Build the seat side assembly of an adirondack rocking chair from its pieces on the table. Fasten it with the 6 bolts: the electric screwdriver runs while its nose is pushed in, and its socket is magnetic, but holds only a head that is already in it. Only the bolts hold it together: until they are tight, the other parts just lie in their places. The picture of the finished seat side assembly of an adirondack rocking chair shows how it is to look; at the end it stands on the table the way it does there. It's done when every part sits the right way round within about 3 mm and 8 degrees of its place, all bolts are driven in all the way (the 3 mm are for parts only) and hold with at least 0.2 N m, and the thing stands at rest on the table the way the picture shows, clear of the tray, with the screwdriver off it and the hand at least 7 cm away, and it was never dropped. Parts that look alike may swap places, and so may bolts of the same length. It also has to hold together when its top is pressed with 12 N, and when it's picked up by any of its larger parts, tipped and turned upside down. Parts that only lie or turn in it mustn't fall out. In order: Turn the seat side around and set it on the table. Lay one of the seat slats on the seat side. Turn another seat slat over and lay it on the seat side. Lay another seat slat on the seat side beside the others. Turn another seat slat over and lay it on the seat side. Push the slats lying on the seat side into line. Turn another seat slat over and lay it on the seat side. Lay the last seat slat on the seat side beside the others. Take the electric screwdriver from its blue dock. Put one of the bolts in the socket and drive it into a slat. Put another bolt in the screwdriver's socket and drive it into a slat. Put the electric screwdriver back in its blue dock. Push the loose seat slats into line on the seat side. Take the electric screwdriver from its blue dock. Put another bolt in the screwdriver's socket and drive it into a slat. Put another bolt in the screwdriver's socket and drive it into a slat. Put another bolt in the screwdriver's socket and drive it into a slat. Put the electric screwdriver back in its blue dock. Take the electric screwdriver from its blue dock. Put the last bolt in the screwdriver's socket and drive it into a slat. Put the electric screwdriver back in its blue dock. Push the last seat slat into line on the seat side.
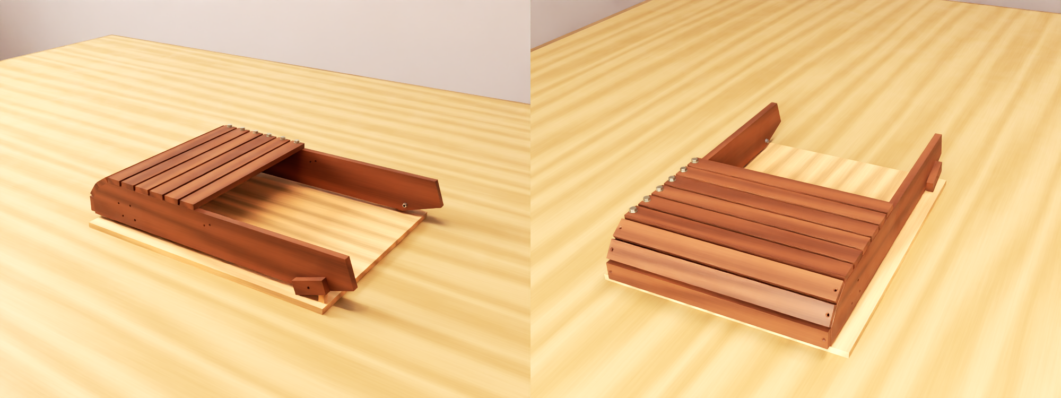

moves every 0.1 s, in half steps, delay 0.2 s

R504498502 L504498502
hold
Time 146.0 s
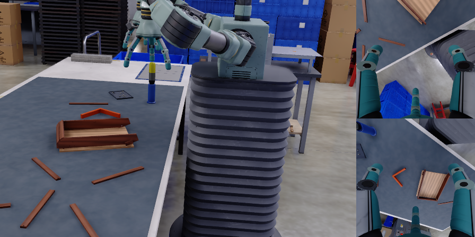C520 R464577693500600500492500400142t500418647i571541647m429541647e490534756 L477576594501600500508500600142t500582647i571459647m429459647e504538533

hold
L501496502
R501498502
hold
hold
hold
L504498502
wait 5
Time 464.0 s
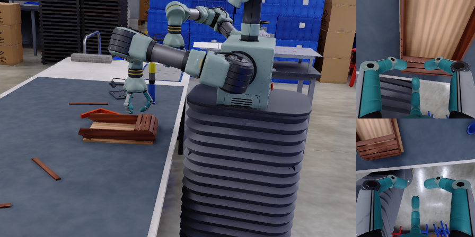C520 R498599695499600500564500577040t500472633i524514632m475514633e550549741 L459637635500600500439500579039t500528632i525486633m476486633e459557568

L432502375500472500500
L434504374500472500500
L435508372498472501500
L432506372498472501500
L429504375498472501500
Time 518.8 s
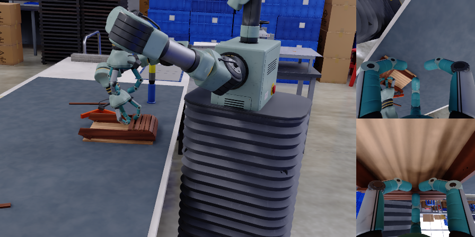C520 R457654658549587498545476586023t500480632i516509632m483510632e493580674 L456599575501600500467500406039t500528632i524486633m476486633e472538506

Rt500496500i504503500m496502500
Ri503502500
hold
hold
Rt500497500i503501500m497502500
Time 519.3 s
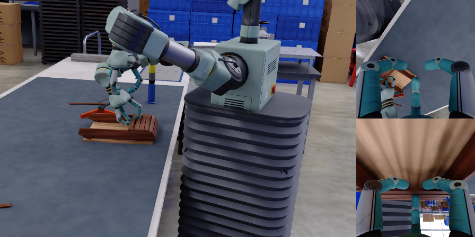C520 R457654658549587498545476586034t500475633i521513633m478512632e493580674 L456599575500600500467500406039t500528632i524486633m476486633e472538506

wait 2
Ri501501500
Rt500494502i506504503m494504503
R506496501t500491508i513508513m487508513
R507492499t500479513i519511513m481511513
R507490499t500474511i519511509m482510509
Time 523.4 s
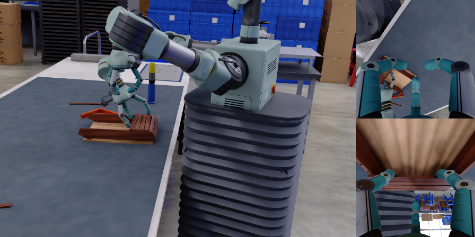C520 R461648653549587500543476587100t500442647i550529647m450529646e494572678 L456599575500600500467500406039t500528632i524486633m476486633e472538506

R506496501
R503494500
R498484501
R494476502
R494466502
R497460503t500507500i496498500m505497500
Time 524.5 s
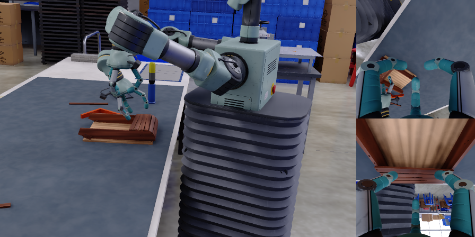C520 R460640653546589500544477587083t500451647i543525647m457525646e495566680 L456599575501600500467500406039t500528632i524486633m476486633e472538506

R523484502500502538500t500527494i469482490m531482490
R521486501500502541500t500529489i469482484m531482483e539480579
R521486501500502541500t500515492i485491489m515491487
R523488502500502541500t500489499i512507495m487507496
R523488502499500540500t500487497
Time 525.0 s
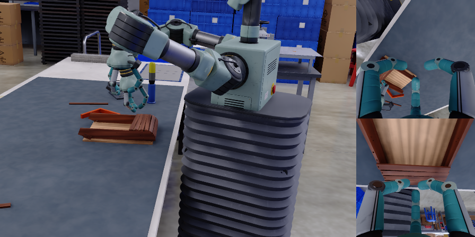C520 R463637654522598500549489587004t500484637i507503633m494503632e502559696 L456599575501600500467500406039t500528632i524486633m476486633e472538506

R520490502498500532500
R517492502499500524500
R511494501500500516500
R506496501t500500499
R503498500500500503500t500501499
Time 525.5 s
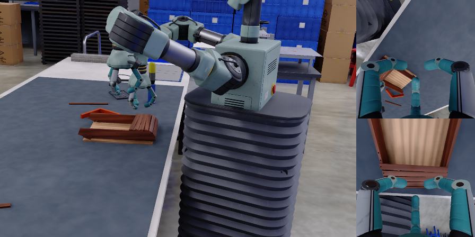C520 R465636654500600500550500586040t500471634i524514632m476514633e509557706 L456599575500600500467500406039t500528632i524486633m476486633e472538506

hold
hold
hold
hold
hold
hold
hold
hold
R503496500
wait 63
Rt500498500i502501500m498501500 Lt500502500i502499500m499499500
R503498510500498500500t500493504i509505508m491506508 L504502502500508500500t500507504i509495507m491495507
R505498522500494500500t500487511i515508513m486509513 L505506506500520500500t500513511i513493512m487493512
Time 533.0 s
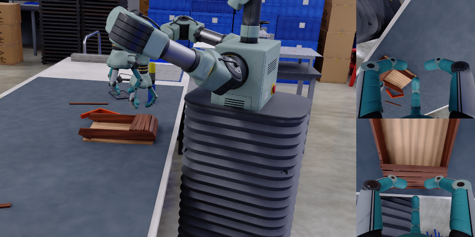C520 R465636654499600500550500586040t500472633i524514633m475514633e509557706 L456599575500600500467500406040t500528632i524486633m476486633e472538506

R504500546500486500500t500474513i521512512m479512512 L506518513498540501500t500525513i520488512m480488512
R500502570500478500500t500474509i523513507m477513507 L506528523498560501500t500525509i524486508m476486508
R495506599500470500500t500473503i524514502m476514502 L507540531498584501500t500527504i525485503m475485503
R493508619500464500500t500472500i523514501m476514500 L507548538500602500500t500527501i526485501m475485501
R495506633500460500500t500477500i519511500m482511500 L507554541500614500500t500523500i519489500m481489500e469508541
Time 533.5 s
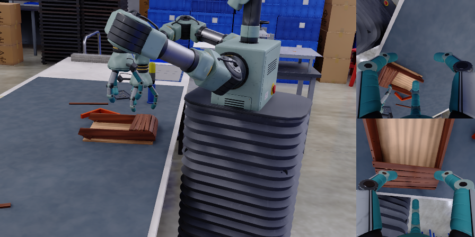C520 R465636663500600500542500591104t500441647i552530647m447530647e513557711 L456603577500600499442500418103t500558647i552470647m448470647e470539509

R495504640500458500500 L507556543502620499500
R495506640500458500500t500494500m496502500 L508556545500622500500t500507500
R493512634500458500500 L509556546500622500500t500503500
R494518616500464500500t500500499 L511556548501622502500t500501500e465510559
R496522593500470500500t500501500 L510556551503622500500t500499500
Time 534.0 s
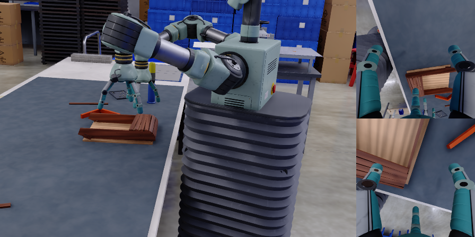C520 R463638689500600500515500599142t500417647i571541647m429541647e522558722 L457614586500600499401500485142t500583647i571459647m429459647e464541517

R500520564500480500500 L509556549502624499500
R502518537501488502500 L508558545500624500500
R504514517 L506558542500622500500
L506556542501622502500e475518561
L505556545503618500500
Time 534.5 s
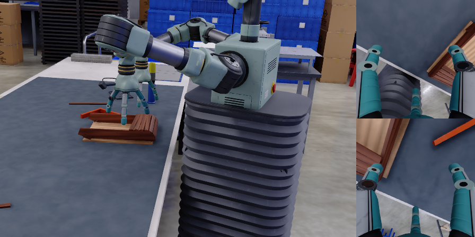C520 R462642703500600500501500600142t500418647i571541647m429541647e525561726 L458626595500600499423501563142t500582647i571459647m429459647e457544529

L507558543501614502500
L505558537500598500500
L504554530500580500500
L502546519500556500500
L502536509503534500500
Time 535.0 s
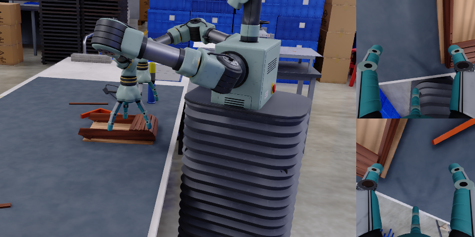C520 R462643703500600500501500600142t500418647i571541647m429541647e525561726 L459638603500600499485501599142t500582647i571459647m429459647e453548540

L504522502
L503512500500506500500
L502504499500502500500
hold
L502498499
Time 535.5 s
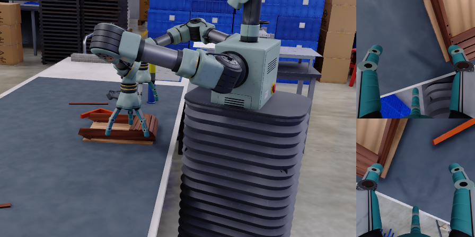C520 R462643703500600500501500600142t500418647i571541647m429541647e525561726 L459643604501600500500500600142t500582647i571459647m429459647e452551543

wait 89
R503500500 L502500499
R503504500 L502506499
R502514499 L502516499
R499524498500498500500 L503524500
R499528498 L503528500
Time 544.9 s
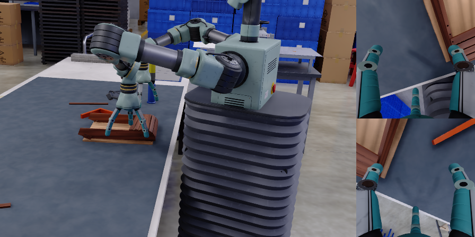C520 R462643703500600500501500600142t500418647i571541647m429541647e525561726 L459644604501600500500500600142t500582647i571459647m429459647e452552543

R499528498 L502530499
R500524497 L500526500
R502518496 L500520500
R502512493 L501512502
R502506493 L503506503
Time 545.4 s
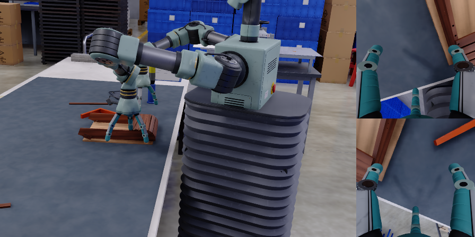C520 R462649703500600500500500600142t500418647i571541647m429541647e524565725 L459649604501600500500500600142t500582647i571459647m429459647e450555544

R502502490 L504502505
R501500492 L504500505
R501498492 L504498505
R501498492 L504498505e500496513
R502498493
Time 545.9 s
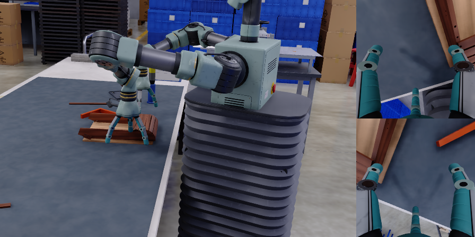C520 R462651701500600500500500600142t500418647i571541647m429541647e523566725 L459651605501600500500500600142t500582647i571459647m429459647e450556545

L504498502498502501500
hold
hold
hold
hold
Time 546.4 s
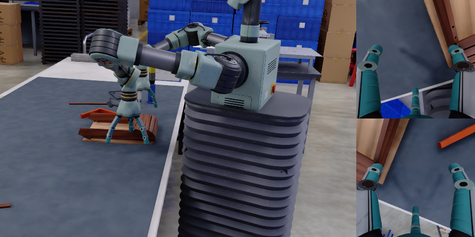C520 R462651700500600500500500600142t500418647i571541647m429541647e523566725 L459651606500600499501501600142t500582647i571459647m429459647e450555547

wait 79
R503498497 L501498502
hold
hold
R503498497
L500498500
R503498497
hold
R502498496 L501498502
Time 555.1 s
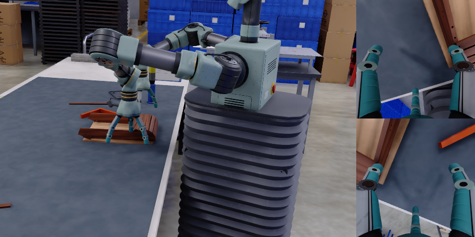C520 R462651700500600500500500600142t500419647i571541647m429541647e523566725 L459651606500600499501501600142t500581647i571459647m429459647e450555547

Rt500499499 Lt500501500
Lt500501499
Rt500498499 Lt500502499
Rt500497499
Lt500503499
Rt500496499
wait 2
Rt500496498 Lt500504499
Rt500495498
Lt500504498
hold
Rt500495498
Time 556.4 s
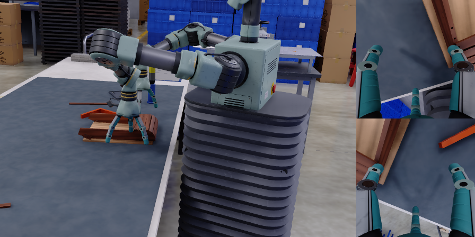C520 R462651700500600500500500600142t500419647i571541647m429541647e523566725 L459651606500600499501501600142t500581647i571459647m429459647e450555547

Lt500505498
Rt500494498
hold
Rt500494497 Lt500505498
hold
Rt500494497
Lt500505498
hold
hold
Rt500493498
Lt500506498
Rt500493497
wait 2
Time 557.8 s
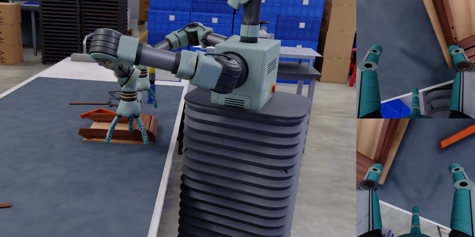C520 R462651700500600500500500600142t500418647i571541647m429541647e523566725 L459651606500600499501501600142t500582647i571459647m429459647e450555547

Lt500506497
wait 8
Rt500493497
hold
hold
hold
hold
hold
Rt500492497
hold
Rt500492496
Lt500507498
hold
R502496496 Lt500507497
hold
hold
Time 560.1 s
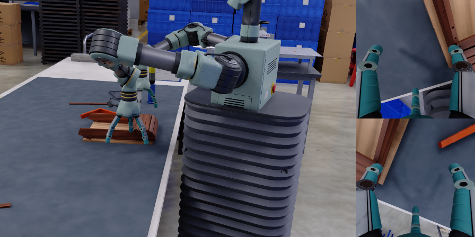C520 R462651700500600500500500600142t500418646i571541647m429541647e523566725 L459651606500600499501501600142t500582647i571459647m429459647e450555547

hold
Rt500493497
hold
hold
hold
Rt500493498
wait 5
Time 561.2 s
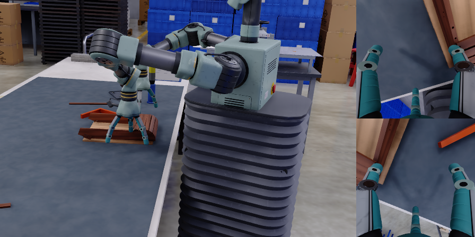C520 R462651700500600500500500600142t500418647i571541647m429541647e523566725 L459651606500600499501501600142t500582647i571459647m429459647e450555547

hold
hold
hold
hold
Rt500493496
hold
hold
hold
Rt500494497
Lt500507497
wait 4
Rt500493498
Lt500507497
Lt500507496
Rt500494498
hold
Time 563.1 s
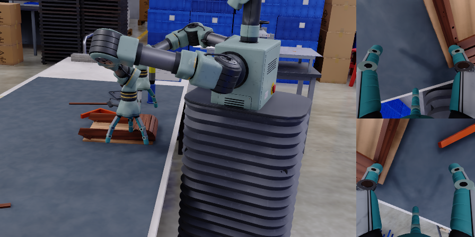C520 R462651700500600500500500600142t500418647i571541647m429541647e523566725 L459651606500600499501501600142t500582647i571459647m429459647e450555547

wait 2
R501498494 Lt500506498
R499498496 L503498500
R496498495t500493497 L504498502
hold
R496496495 L506498501
R496496495
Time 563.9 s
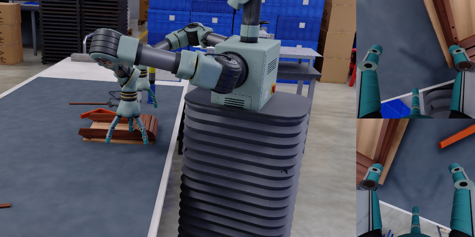C520 R461651700500600500500500600142t500418647i571541647m429541647e523566724 L459651606500600499501501600142t500582646i571459647m429459647e450555547

Rt500494496 L503496500
R496496495 Lt500505499
hold
R497496497 Lt500504499
R497496497
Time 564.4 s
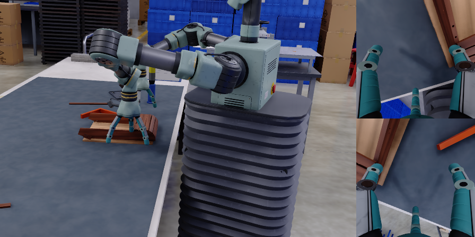C520 R460651700500600500500500600142t500418646i571541647m429541647e522566724 L459651606500600499501501600142t500582647i571459647m429459647e450555547

R496496498
Rt500494498 L503496500
R497498497
Rt500496499 L503496497t500505497
R500498497
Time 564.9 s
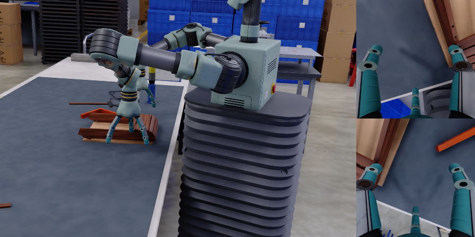C520 R459651700500600500500500600142t500417645i571541647m429541647e522566723 L459651606500600499501501600142t500582647i571459647m429459647e450555547

R502498499t500497500
R501498502t500498500 L503498497
R503498503
R501498504 L502498496
R502498506t500499499
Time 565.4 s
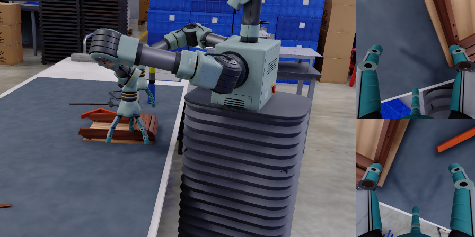C520 R459651700500600500500500600142t500417647i571541647m429541647e521566723 L459651605500600499501501600142t500583646i571459647m429459647e450555547

R502498506 L502498496t500502499
hold
Rt500501501 Lt500498502
Rt500502501 Lt500496502
L502498499
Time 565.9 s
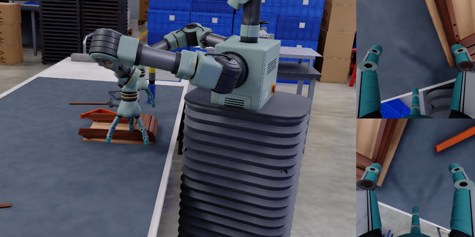C520 R459651701500600500500500600142t500416646i571541647m429541647e522566723 L459651605500600499501501600142t500586644i571459647m429459647e450555546

hold
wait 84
R504498499
R510498500 L504498499
R516498500 L509498498
R523498500 L514500499
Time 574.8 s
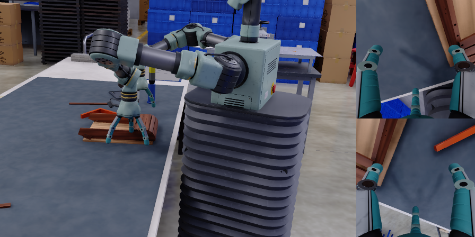C520 R459651701500600500500500600142t500418647i571541647m429541647e522566724 L459651605500600499501501600142t500582647i571459647m429459647e450555546

R526496500 L519500498
R528496500 L522500498
R528496500500502500500 L520498496
R527498499 L517498499503500500500
R522500498
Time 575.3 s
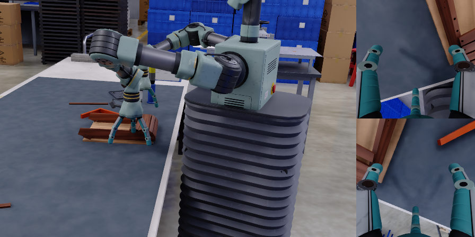C520 R464651702500600500500500600142t500418647i571541647m429541647e525566726 L462652605500600499501501600142t500582647i571459647m429459647e450556546

R515498496 L508496501
hold
R503496495 L504496502
R502496493 L503496503
R504498492 L501496504
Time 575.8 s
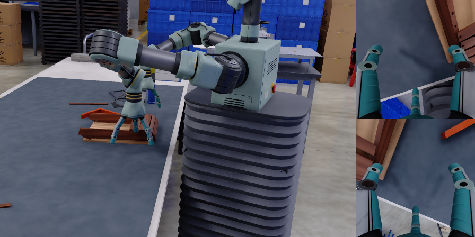C520 R466651701500600500501500600142t500418647i571541647m429541647e527565727 L464651605500600500501500600142t500582647i571459647m429459647e450556546

L501496504
R503498495 L503498503
R502498496 L503498503
L503498503
hold
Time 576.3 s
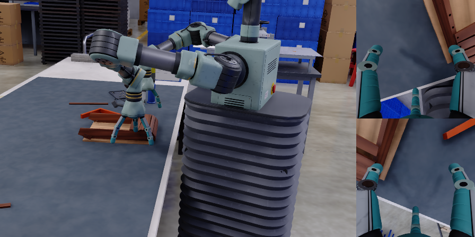C520 R466651700500600500501500600142t500418647i571541647m429541647e526565727 L464651606500600500501500600142t500582647i571459647m429459647e450556547

L504498502
R499498498
R496496498
hold
R496496498
R496498498
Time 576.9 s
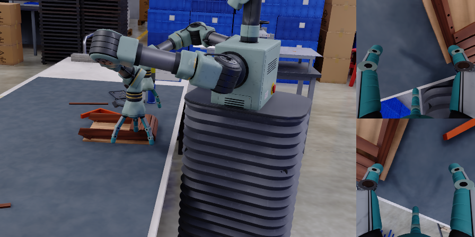C520 R466651700500600500501500600142t500419647i571541647m429541647e526565727 L464651606500600500501500600142t500581647i571459647m429459647e450556547

R494498499t500498499 L503498497t500502500
R496498498
R496498498
Lt500502499
R502498499
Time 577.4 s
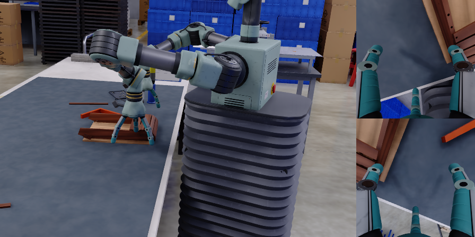C520 R465651700500600500501500600142t500419647i571541647m429541647e525566726 L464651606500600500501500600142t500582647i571459647m429459647e450556547

Rt500498499
R503498500 L503498497t500502499
R501498502
R503498503t500498499 L502496496t500502499
R503496503 L501496494
R502496506 L499496493t500501499
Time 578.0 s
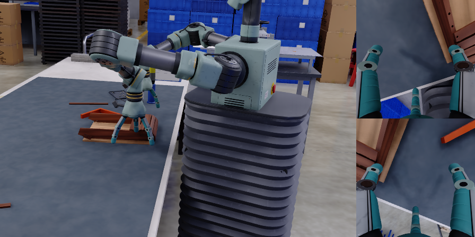C520 R464651700500600500501500600142t500418646i571541647m429541647e525566726 L464651606500600500501500600142t500583647i571459647m429459647e450556547

R502496506 L501496492t500499500
Rt500501501
hold
hold
hold
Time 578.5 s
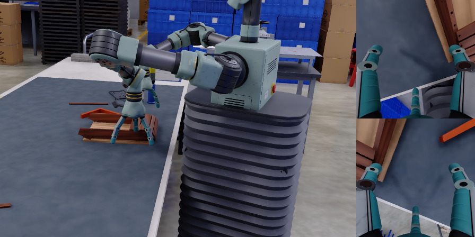C520 R464651701500600500501500600142t500417646i571541647m429541647e525566726 L464651605500600500501500600142t500583646i571459647m429459647e450556546

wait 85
R504496499 L504498499
R509496498 L507498499
R514496499 L514498499
R523498500 L522498498
R527498499 L526498497
R530498499 L526498497
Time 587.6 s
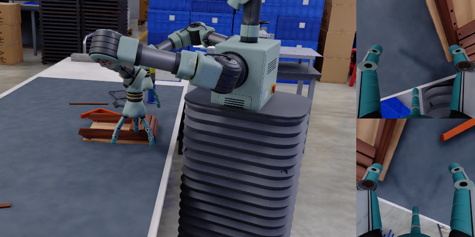C520 R466651701500600500500500600142t500418647i571541647m429541647e526565727 L465651604500600500501500600142t500582646i571459647m429459647e450556546

R526496497 L520498499
R519496498 L514498499
R510498497 L508498501
L504498502
R503498495 L503498503
